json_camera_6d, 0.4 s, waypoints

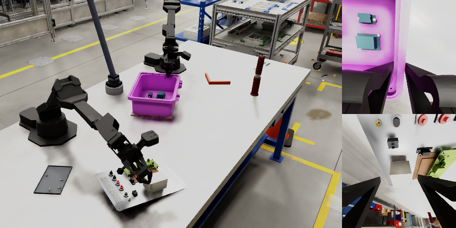R -92 211 1116, 36 64 68, -54 -45 71, 66. L -10 -216 1795, -4 85 52, 12 -51 85, 18. Camera 852, 3 -86 -52
{"right": {"position": [-0.092, 0.211, 1.116], "rotation": [-0.765, 0.618, -0.184, -0.536, -0.452, 0.713], "gripper": 0.066}, "left": {"position": [-0.010, -0.216, 1.795], "rotation": [-0.992, -0.096, 0.088, 0.125, -0.513, 0.849], "gripper": 0.018}}

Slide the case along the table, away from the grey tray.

{"right": {"position": [-0.092, 0.210, 1.116], "rotation": [-0.765, 0.617, -0.184, -0.536, -0.452, 0.713], "gripper": 0.066}, "left": {"position": [0.001, -0.228, 1.816], "rotation": [-0.991, -0.097, 0.089, 0.126, -0.515, 0.848], "gripper": 0.008}}
